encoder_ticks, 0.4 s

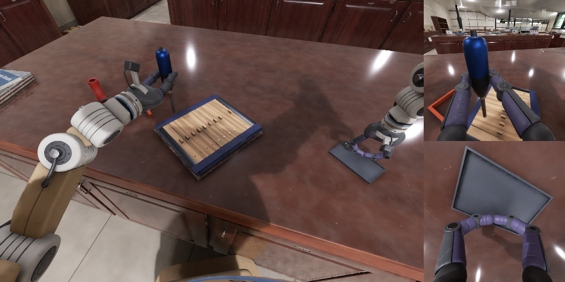R joints 84 55 -98 45 -76 7 33, 404 -577 11, 0 -1 -100, 67 74 -1, 0, tips 0 -8 129, 0 5 129. L joints 34 10 -27 103 -24 -34 128, 574 23 265, 78 -62 -8, -61 -79 5, 24, tips 0 -7 151, 0 -48 156. Torso joints 441. Base. Head -8 50. Camera 104 -13 545, 63 -9 -77, -14 -99 0
3005,2671,931,2558,1184,2124,2427,0,0,-8,129,0,5,129,2435,2160,1743,3225,1779,1663,3503,24,0,-7,151,0,-48,156,441,0,0,2048,1956,2618

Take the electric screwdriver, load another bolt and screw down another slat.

3018,2673,911,2566,1186,2134,2435,0,0,7,117,0,-18,110,2435,2160,1742,3225,1780,1664,3501,9,1,-61,100,-1,26,139,441,0,0,2048,1957,2618
